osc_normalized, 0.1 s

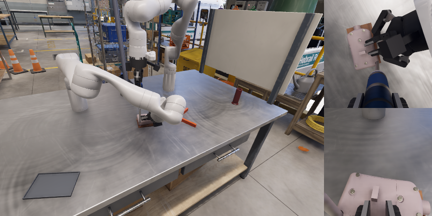R 419 -35 61, -79 10 -61, 13 99 1, 19. L 399 -85 233, 1 0 -100, 87 -50 1, 33. Camera 1053 -381 554, -71 47 -52, 52 85 6

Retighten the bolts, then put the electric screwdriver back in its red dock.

[0.000, 0.000, 0.000, 0.000, 0.000, 0.000, 0.57, -0.007, 0.004, -0.005, 0.000, 0.000, 0.000, 0.53]
